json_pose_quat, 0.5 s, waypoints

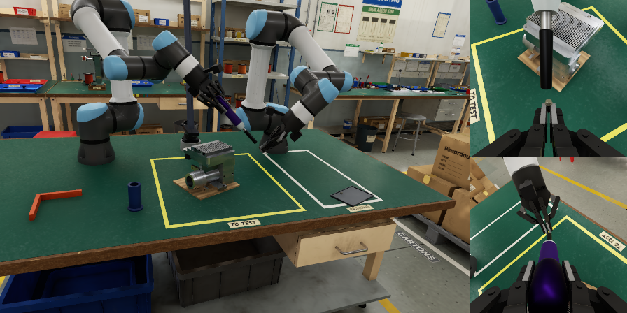R 426 21 314, 30 66 -69, 76 -61 -25, 34. L 493 169 183, -27 -58 -77, -91 42 0, 3. Camera 1445 -291 544, -88 32 -36, 32 95 7
{"right": {"position": [0.426, 0.021, 0.314], "rotation": [0.268, -0.848, -0.353, -0.291], "gripper": 0.034}, "left": {"position": [0.493, 0.169, 0.183], "rotation": [0.286, 0.507, -0.792, 0.184], "gripper": 0.003}}

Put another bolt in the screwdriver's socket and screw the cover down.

{"right": {"position": [0.426, 0.022, 0.314], "rotation": [0.272, -0.845, -0.353, -0.296], "gripper": 0.001}, "left": {"position": [0.493, 0.170, 0.183], "rotation": [0.286, 0.508, -0.791, 0.185], "gripper": 0.000}}
